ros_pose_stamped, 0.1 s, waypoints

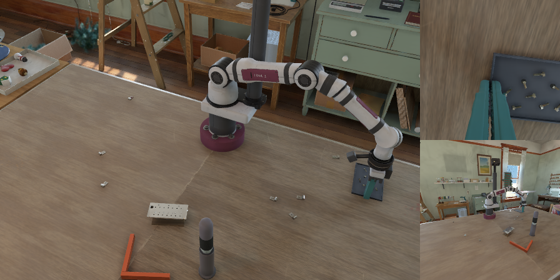R 60 547 776, 0 2 -100, -99 -13 0, 3. Camera 989 457 1718, -66 -34 -67, -45 89 -1
pose: {position: {x: 0.0598, y: 0.5474, z: 0.7758}, orientation: {x: -0.751, y: 0.660, z: 0.008, w: 0.007}}
gripper: {position: 0.0027}

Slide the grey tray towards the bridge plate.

pose: {position: {x: 0.0705, y: 0.5293, z: 0.7757}, orientation: {x: -0.756, y: 0.654, z: 0.001, w: 0.001}}
gripper: {position: 0.0002}
